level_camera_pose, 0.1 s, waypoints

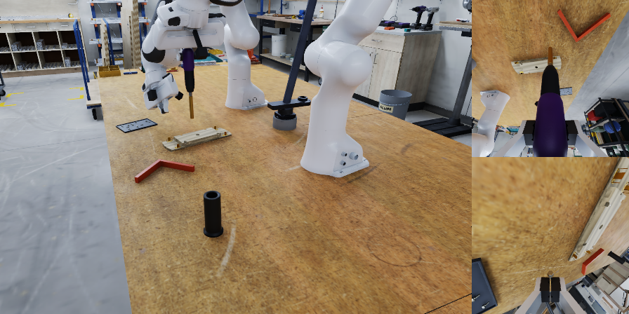R -295 428 1326, 24 82 -52, 68 -52 -52, 2. L -141 162 1016, -19 91 37, -89 0 -45, 34. Camera 509, 0 44 90, 100 0 0
R426607582524582448568448448002 L465540504481591537411500455034

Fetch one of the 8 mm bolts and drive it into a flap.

R428606581527578444553439441000 L464542511481591538411500455000
